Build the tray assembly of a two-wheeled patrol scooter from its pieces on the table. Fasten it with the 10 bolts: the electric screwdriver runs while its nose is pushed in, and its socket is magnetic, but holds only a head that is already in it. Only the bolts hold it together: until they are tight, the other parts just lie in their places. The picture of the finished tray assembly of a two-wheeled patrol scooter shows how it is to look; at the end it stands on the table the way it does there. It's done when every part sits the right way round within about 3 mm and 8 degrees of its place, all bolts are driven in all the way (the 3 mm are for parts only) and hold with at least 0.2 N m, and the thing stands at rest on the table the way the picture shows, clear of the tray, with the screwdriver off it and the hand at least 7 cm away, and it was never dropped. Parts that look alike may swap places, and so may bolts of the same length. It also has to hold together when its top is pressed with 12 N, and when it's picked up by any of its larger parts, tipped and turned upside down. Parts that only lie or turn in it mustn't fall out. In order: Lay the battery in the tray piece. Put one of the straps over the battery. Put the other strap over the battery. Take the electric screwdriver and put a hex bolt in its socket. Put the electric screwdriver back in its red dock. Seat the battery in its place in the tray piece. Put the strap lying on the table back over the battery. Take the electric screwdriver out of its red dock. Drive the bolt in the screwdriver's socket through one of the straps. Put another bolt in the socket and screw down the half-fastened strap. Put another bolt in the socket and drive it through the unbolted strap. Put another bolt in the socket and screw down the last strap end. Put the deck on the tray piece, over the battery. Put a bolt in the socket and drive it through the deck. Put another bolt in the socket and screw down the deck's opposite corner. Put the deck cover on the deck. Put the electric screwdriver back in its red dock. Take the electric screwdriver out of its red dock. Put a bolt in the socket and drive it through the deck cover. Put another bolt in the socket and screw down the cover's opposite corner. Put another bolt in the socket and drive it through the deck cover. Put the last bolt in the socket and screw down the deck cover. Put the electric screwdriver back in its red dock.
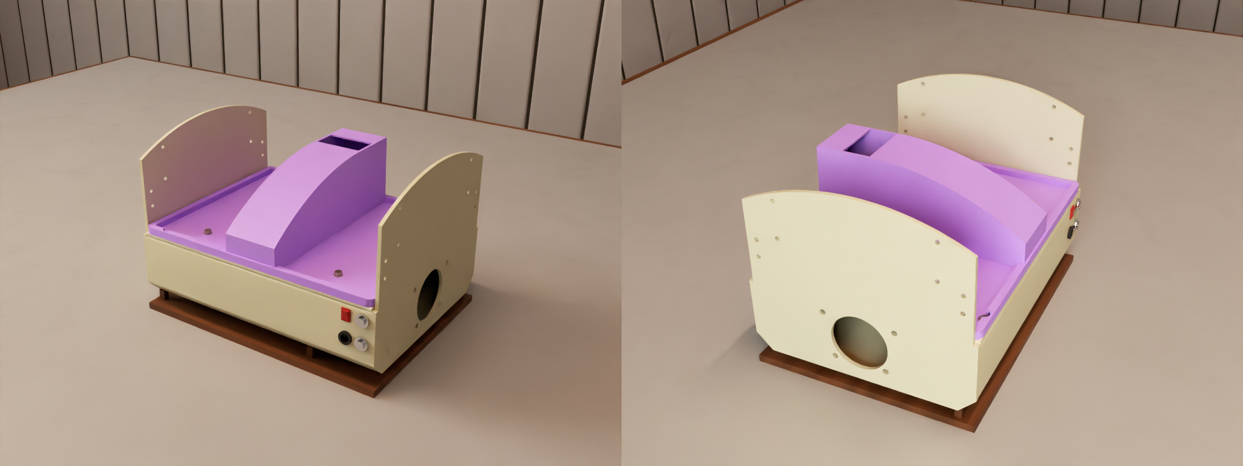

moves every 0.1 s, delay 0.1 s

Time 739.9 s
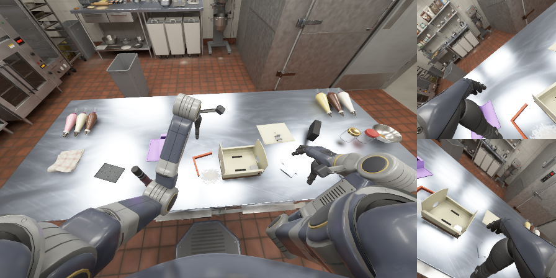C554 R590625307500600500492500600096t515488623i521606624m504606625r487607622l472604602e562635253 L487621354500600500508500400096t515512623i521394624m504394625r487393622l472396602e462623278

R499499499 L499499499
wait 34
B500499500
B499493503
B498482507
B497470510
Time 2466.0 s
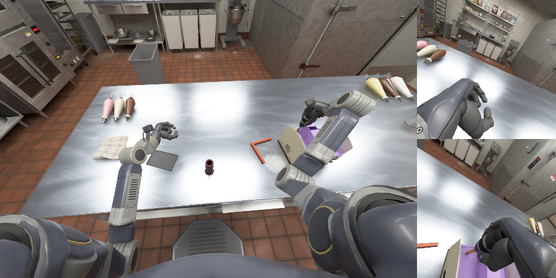C554 R617623365501600506526494596027t516527624i523569625m506569624r490543556l478541551e573619290 L463630355576549543549500413004t517467607i518440608m506457574r490459566l478461559e437635237

hold
R499509498
hold
hold
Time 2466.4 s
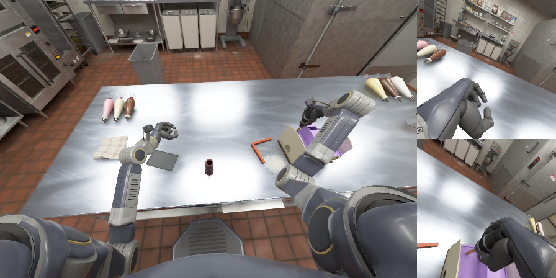C554 R616623365501600506526494596027t516527624i523569625m506569624r490543556l478541551e573619289 L463630355576549543549500413004t517467607i518440608m506457574r490459566l478461559e437635237

R500509499
Rt504529489
Rt510528489i497486496m499484494
R501509497t516528489
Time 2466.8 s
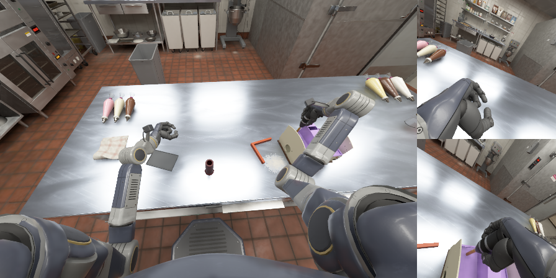C554 R616623366501600506525494597025t505529622i524568625m507571624r490543556l478541551e573619289 L463630355576549543549500413004t517467607i518440608m506457574r490459566l478461559e437635237

Rt519528490
hold
Ri498484495m500486495
Rt503529489m500488496
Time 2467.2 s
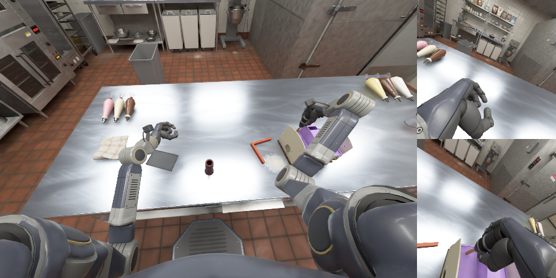C554 R617623365501600506526494596027t520527623i523571625m506568623r490543556l478541551e573620289 L463630355576549543549500413004t517467607i518440608m506457574r490459566l478461559e437635238

Rt501529489
R499508499
Rt500529489
hold
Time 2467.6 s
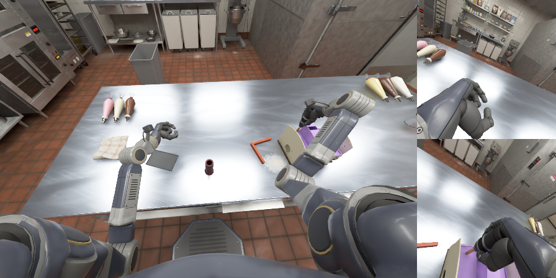C554 R617623365501600505526494596027t520527623i523570625m506568623r490543556l478541551e573619289 L463630355576549543549500413004t517467607i518440608m506457574r490459566l478461559e436635238

hold
hold
Rt500529489
hold
hold
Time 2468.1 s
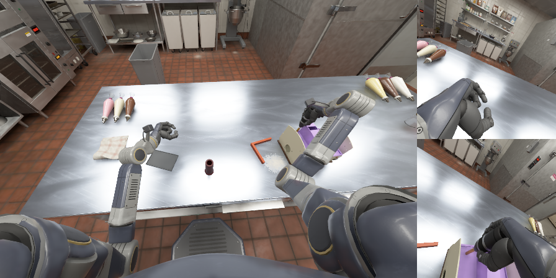C554 R617623365501600505526495596027t519527623i523570625m506568624r490543556l478541551e573619289 L463630355576549543549500413004t517467607i518440608m506457574r490459566l478461559e436635238

hold
Rt500529489i498484496
hold
hold
